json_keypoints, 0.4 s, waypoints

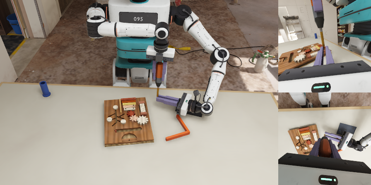R 383 120 225, 0 0 -100, 17 99 0, 33. L 384 129 81, -34 -94 -7, -94 34 0, 10. Base. Camera 1364 76 975, -75 -4 -66, -6 100 0
{"right": {"points": [382.7, 119.5, 344.7, 378.5, 93.3, 224.6, 387.7, 145.9, 224.7]}, "left": {"points": [424.9, 241.9, 89.3, 369.9, 134.5, 81.2, 397.9, 124.3, 81.1]}, "base": [0.0, 0.0, 0.000]}

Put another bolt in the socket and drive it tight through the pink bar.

{"right": {"points": [384.7, 108.6, 345.0, 380.9, 87.6, 224.9, 388.3, 130.4, 225.0]}, "left": {"points": [432.3, 262.5, 101.0, 375.6, 157.5, 82.4, 400.6, 147.4, 82.5]}}
